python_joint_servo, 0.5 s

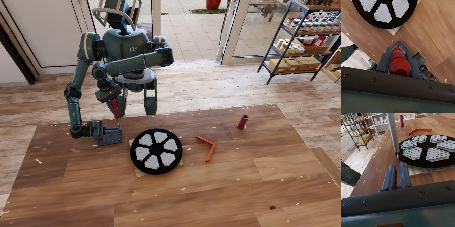R joints 40 22 -42 67 -61 79 -93, 475 -22 99, -24 95 -19, 96 25 7, 9. L joints 117 8 -104 85 -75 91 -61, 474 10 288, 18 18 -97, 72 -69 0, 30. Torso joints 361. Base. Camera 1100 283 983, -66 1 -75, -2 100 4
right.servo_j([0.690, 0.391, -0.733, 1.174, -1.066, 1.380, -1.622])
right.gripper.move(0.009)
left.servo_j([2.039, 0.138, -1.807, 1.477, -1.315, 1.586, -1.063])
left.gripper.move(0.030)
torso.move(0.361)
base.move(0.000, 0.000, 0.000)

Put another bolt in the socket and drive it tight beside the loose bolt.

right.servo_j([0.802, 0.444, -0.854, 1.321, -1.357, 1.342, -1.819])
right.gripper.move(0.010)
left.servo_j([1.998, 0.395, -1.832, 1.655, -1.436, 1.475, -1.493])
left.gripper.move(0.000)
torso.move(0.362)
